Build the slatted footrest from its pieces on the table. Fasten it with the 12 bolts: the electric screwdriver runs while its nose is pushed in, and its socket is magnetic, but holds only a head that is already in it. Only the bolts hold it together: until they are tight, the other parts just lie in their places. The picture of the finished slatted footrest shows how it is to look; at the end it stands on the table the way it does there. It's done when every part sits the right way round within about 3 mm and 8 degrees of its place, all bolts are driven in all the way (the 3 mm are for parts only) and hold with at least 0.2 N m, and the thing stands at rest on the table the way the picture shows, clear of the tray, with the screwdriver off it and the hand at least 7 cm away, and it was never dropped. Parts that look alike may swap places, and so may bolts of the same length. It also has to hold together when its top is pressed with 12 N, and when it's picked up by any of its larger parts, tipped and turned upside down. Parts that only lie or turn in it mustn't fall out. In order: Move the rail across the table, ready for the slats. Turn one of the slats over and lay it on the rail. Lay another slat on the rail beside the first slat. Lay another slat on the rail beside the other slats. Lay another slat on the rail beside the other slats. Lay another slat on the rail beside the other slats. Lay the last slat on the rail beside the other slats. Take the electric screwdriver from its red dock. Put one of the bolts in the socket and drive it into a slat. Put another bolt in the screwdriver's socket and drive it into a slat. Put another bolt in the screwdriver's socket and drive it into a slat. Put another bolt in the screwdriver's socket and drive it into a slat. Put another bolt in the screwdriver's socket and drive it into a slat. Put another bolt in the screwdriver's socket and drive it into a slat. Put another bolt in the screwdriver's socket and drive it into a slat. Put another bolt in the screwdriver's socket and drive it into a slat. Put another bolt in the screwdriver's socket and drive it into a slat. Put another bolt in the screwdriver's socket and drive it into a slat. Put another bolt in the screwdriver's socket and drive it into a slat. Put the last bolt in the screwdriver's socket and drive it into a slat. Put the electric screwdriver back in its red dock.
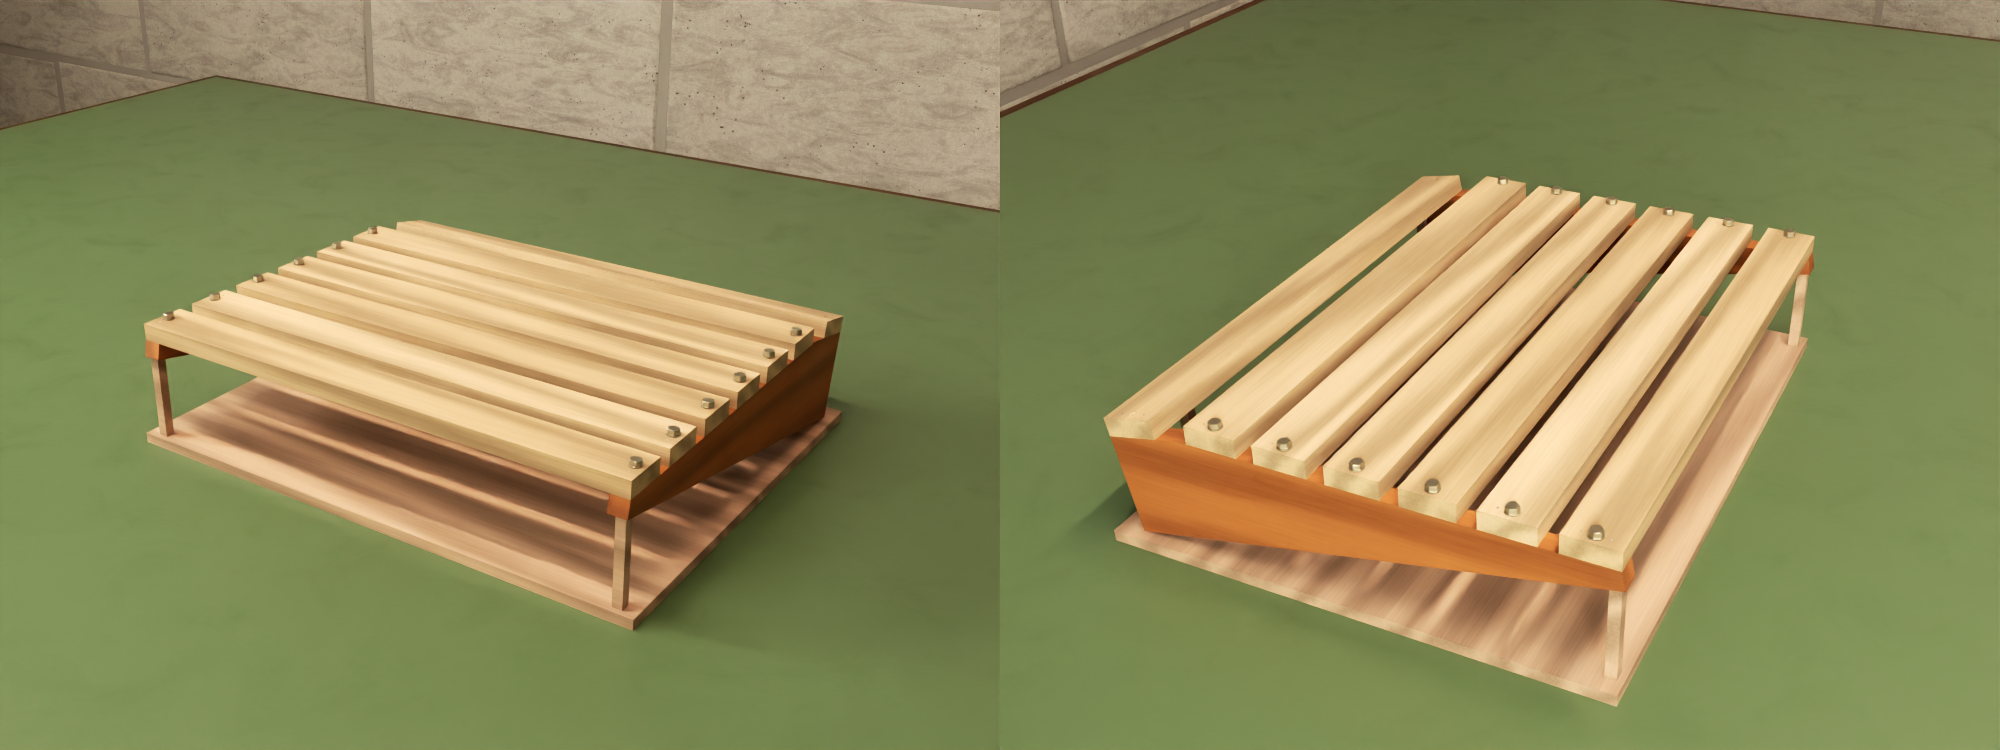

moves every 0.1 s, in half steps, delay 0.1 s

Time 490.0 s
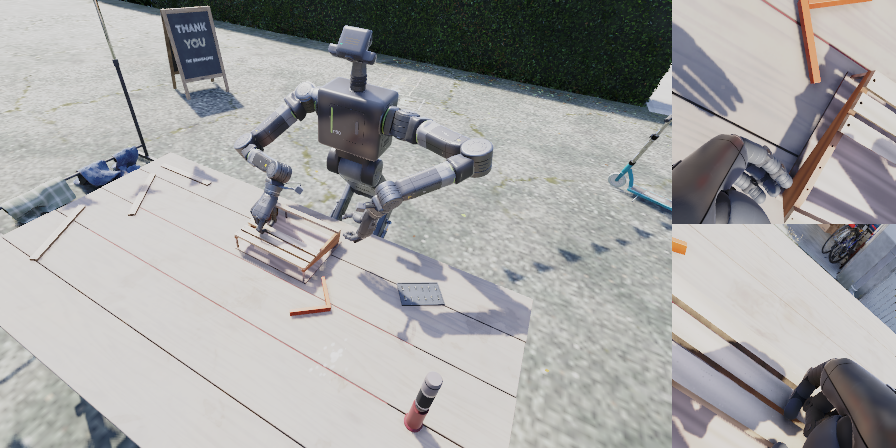C541 R445720493498600499446498416012t517528607i518565608m506545562r490543556l479542551e416684582 L518704481438549561485416553044t515483624i521424625m504424625r487423621l472421609e615634492

hold
hold
Rt501510497
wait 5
Ri502490494
hold
hold
hold
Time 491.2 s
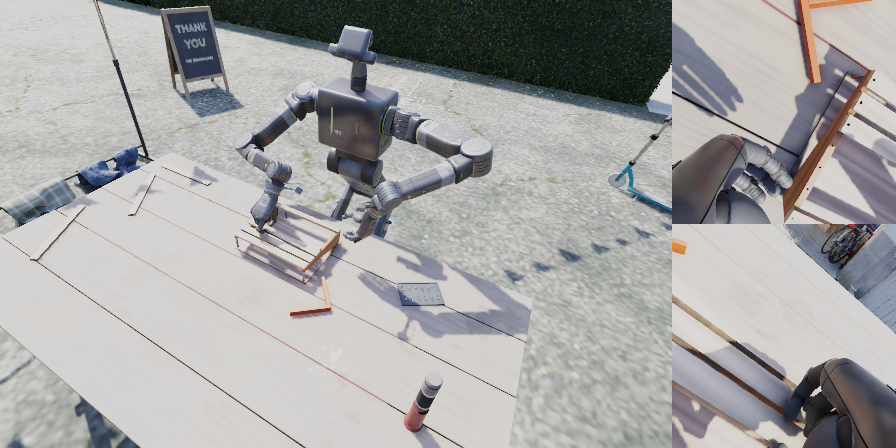C541 R445721493498600499446498416013t517527607i518564607m506545562r490543556l479542551e416684582 L518704481438549561485416553044t515483624i521424625m504424625r487423621l472421609e615634492

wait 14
Rt500509498
hold
hold
hold
Rt501510497
hold
Rt500507498i501493496
Rt500502500i500498499
Rt500499500i500501500
Rt500498500i500502500
Rt500497500i500503500
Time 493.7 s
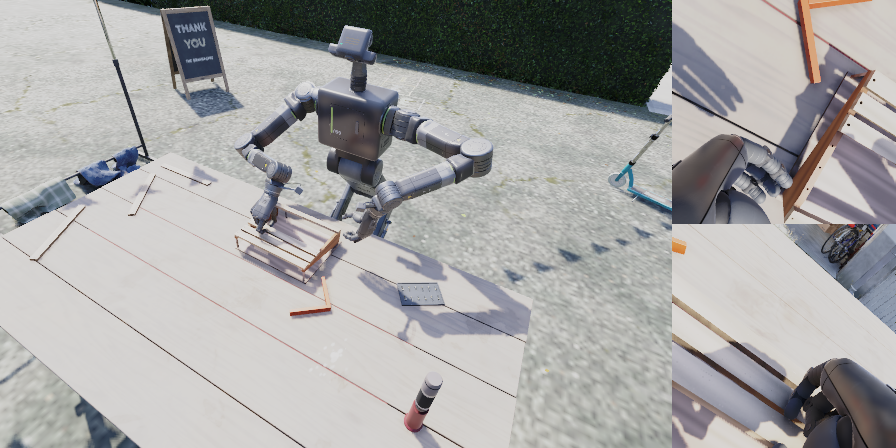C541 R445721493498600499446498416013t517527608i518565607m506545562r490543556l479542551e416684581 L518704481438549561485416553044t515483624i521424625m504424625r487423621l472421609e615634492

Rt500497500i500503500
Rt499495500i499506500m500499502r500499502l500499501
Rt500496499m500498507r500498503
Rt500498499m500498507r501497505l500498505
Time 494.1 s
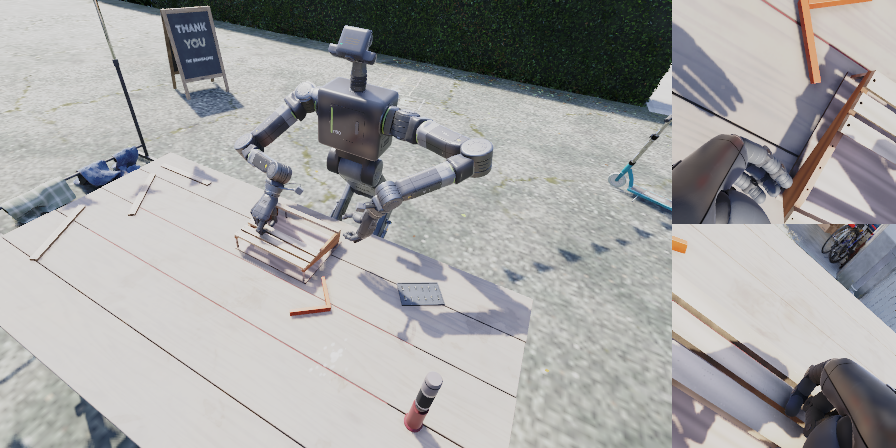C541 R445721493498600499446498416020t516522607i517570607m506545563r490543557l478541552e416684582 L518704481438549561485416553044t515483624i521424625m504424625r487423621l472421609e615634492

Rm500499507r500499506l500499504
Rm500500505r500500504
Rm500501504r500500504l500499504
Rr500500502
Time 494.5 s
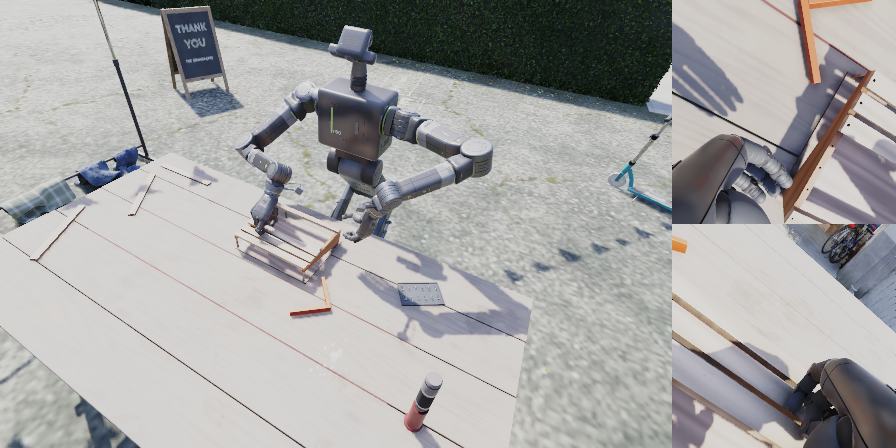C541 R445721493498600499446498416022t516521606i517572607m506543571r490541563l478540556e416684582 L518704481438549561485416553044t515483624i521424625m504424625r487423621l472421609e615634492

Rr500499503
Rm500500501
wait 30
Lt501501501i500498501m500501500
Lt500508502i498490502m500511495r500507498l501502500
Lt500518501i496480501m501528476r501526485l503517496
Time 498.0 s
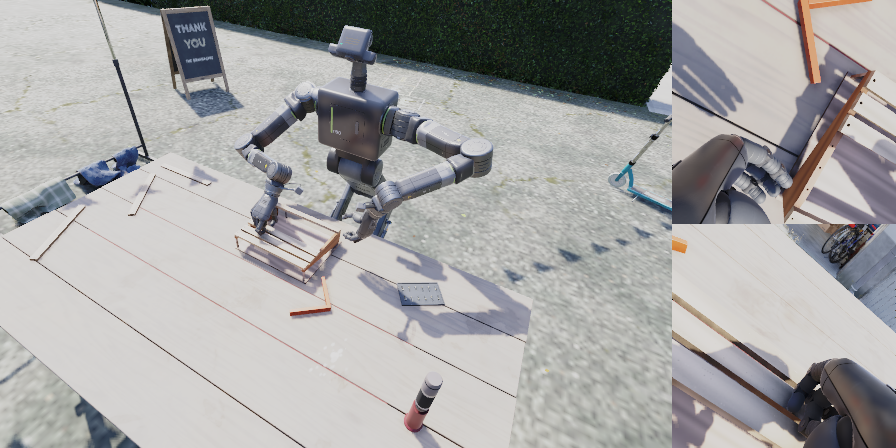C541 R445721493498600499446498416022t516521606i517572607m506544574r490540566l478539559e416684582 L518704481438549561485416553045t515484624i521422626m504424625r487423621l472421609e615634492

Lt500525499i495477499m502529461r502535465l506535481
Lt500522497i496481496m503519459r502527451l506537461
Li498490497m502506474r501511461l504520458
Lr501501480l501505470
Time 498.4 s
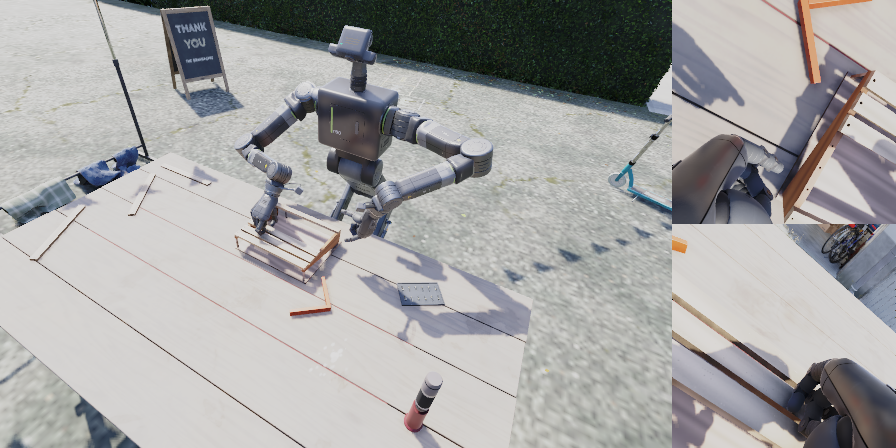C541 R445721493498600499446498416022t516521606i517572607m506544574r490540566l478539559e416684582 L518704481438549561485416553068t515509624i516397624m506455583r489460578l479460581e615634492

Lm500501495
Lr500500498
hold
Lr500500499l500500499
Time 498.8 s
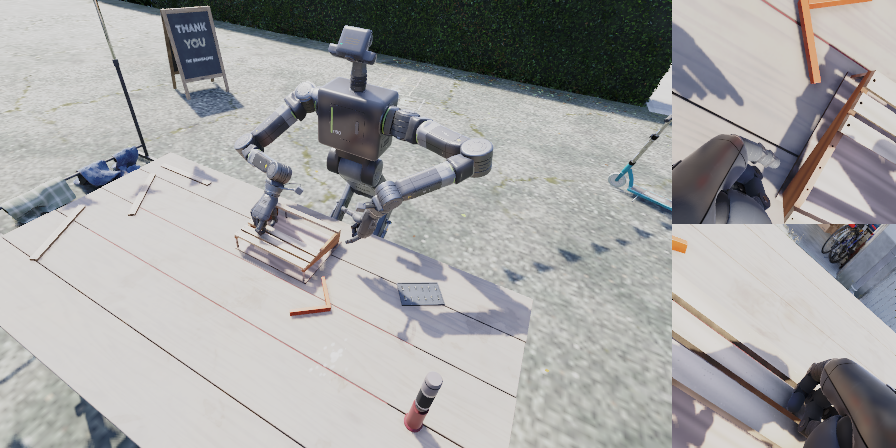C541 R445721493498600499446498416022t516521606i517572607m506544574r490540566l478539559e416684582 L518704481438549561485416553072t515512623i515395624m506456575r490460567l479461560e615634492

R501498502 L498498501498504501500t500490502i499511502
R504498501 L492498500495508503500
R506498500498500501500 L484498496490516506500
R509498496495500503500 L475500492485524511500t500495500i500505500
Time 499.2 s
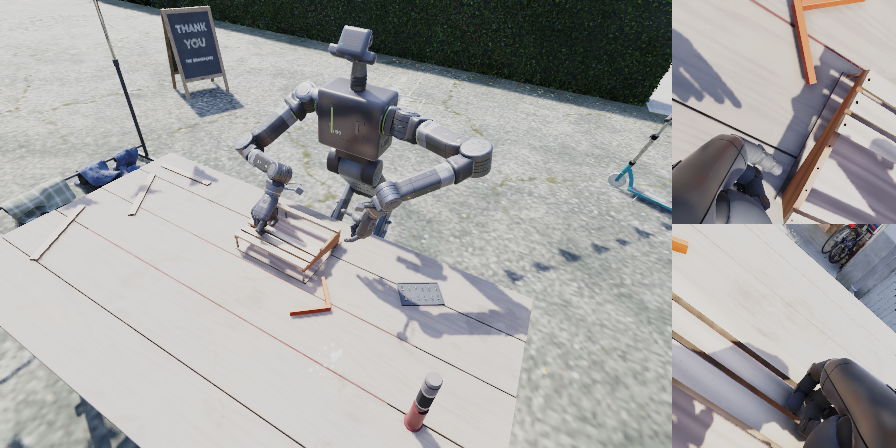C541 R445721493498600499446498416022t516521606i517572607m506544574r490540566l478539559e416684581 L517704481439550562489417555059t515504625i515404625m506457575r490460566l478461560e615634491

R514500493493500504500 L468500486478534515500i500504500
R516502492491500504500 L461498482473540518500t500497500i500504500e468502482
R516502494493498504500e506506493 L459498483471546517500t500496500i500504500
R512500495495498503500 L457496483470546519500t500496500i500504500
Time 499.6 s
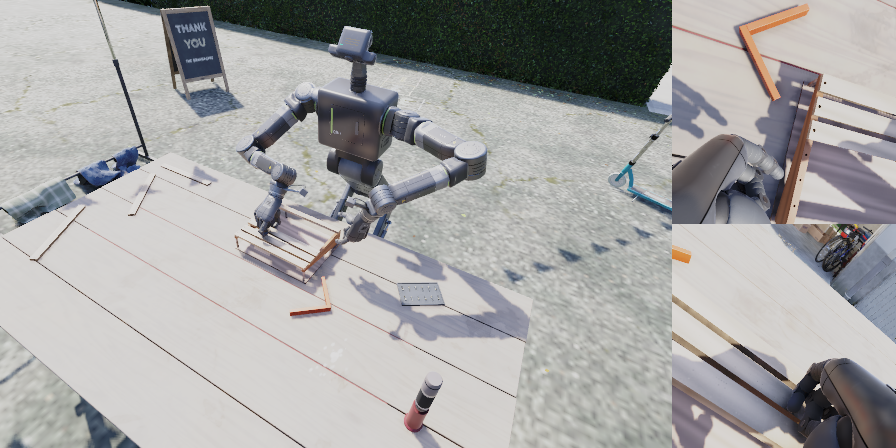C541 R448722491495600494446492416022t516521606i517572607m506544574r490540566l478539559e418686580 L511704477450554568512427567052t515500625i515409625m506457575r490460566l478461560e610635488

R505498495495500503500i500501501 L455494483468546519500t500496500i500504500
L458500485468546519500t500496500i500504500
R501500502 L456498485468546519500t500496500i500504500
L458498485470546519500t500496500i500504500
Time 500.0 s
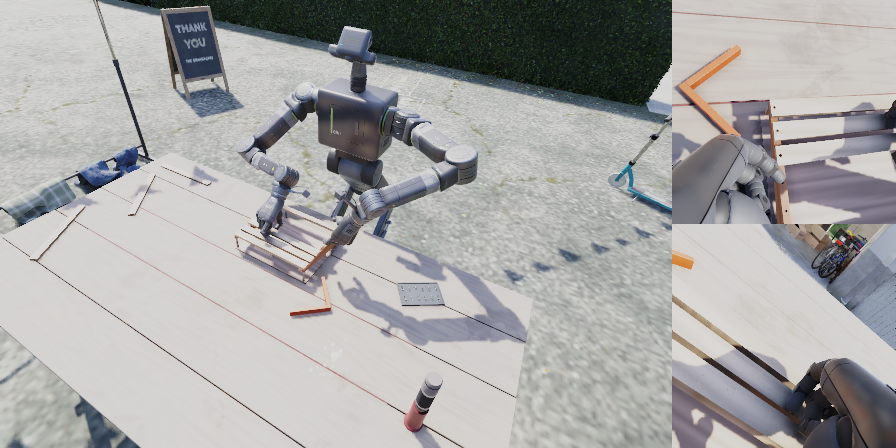C541 R449722490493599492447489416022t516521606i517572607m506544574r490540566l478539559e419686579 L502704473465563569543445571044t515495625i515414625m506457575r490460566l478461560e602636485

L456498485470546519500t500496500i500505500
L458500485470546519500t500497500i500505500
L458500485470548521500t500497500i500505500
L458500485470546521500t500497500i500505500
